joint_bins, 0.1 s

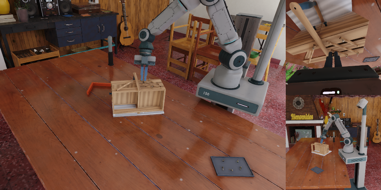R joints 43 29 -19 109 45 53 -120, 399 -358 186, 38 20 -90, -49 87 -1, 6. Torso joints 505. Base. Camera 1234 162 679, -73 -45 -52, -55 83 4

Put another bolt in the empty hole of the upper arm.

128 129 129 128 129 127 127 8 128 128 128 128
